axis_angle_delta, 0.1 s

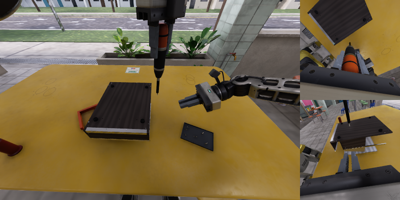R 405 -135 178, -2 90 -43, 100 4 2, 10. L 419 -28 382, 0 0 -100, 66 -75 0, 34. Base. Head 0 45. Camera 122 0 485, 71 0 -71, 0 -100 0

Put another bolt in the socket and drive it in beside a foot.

right position: -1.6 -2.0 -0.8; rotation: -0.94 -0.06 0.33 9.0
left position: -1.7 4.4 0.3; rotation: 0.00 0.00 -1.00 8.5; gripper: 2.4
base: 0.0 0.0 0.0
head: 0.1 0.0
